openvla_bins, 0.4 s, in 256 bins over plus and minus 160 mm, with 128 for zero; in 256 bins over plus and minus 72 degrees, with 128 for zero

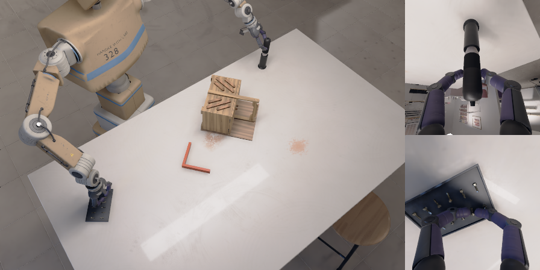R -426 273 1460, 3 50 87, 46 -78 43, 7, tips 0 -12 130, 0 11 130. L 336 -477 1771, 58 56 59, 24 -81 53, 28, tips 0 22 145, 0 -23 146. Base. Camera 2135, 0 -55 -84

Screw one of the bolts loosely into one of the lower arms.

128 130 132 128 128 128 15 128 128 128 128 128 128 128 128 128 128 128 128 27 128 128 128 128 128 128 128 128 128
